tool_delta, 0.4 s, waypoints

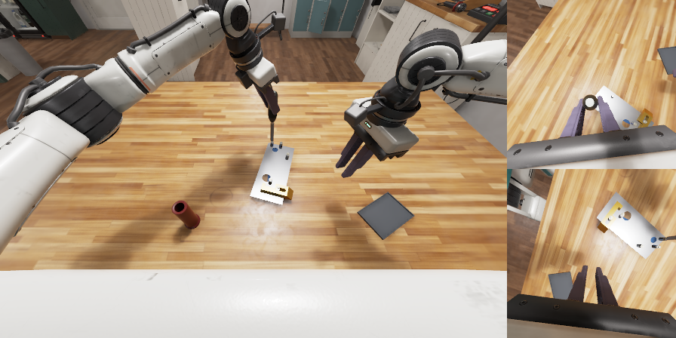R 241 365 257, 0 100 0, -23 0 97, 20. L 58 322 466, 39 89 23, 50 0 -86, 30. Base. Head 0 55. Camera 527, 0 82 57, 100 0 0

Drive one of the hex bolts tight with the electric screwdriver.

R500500500 L496500505500500500470 B500500500
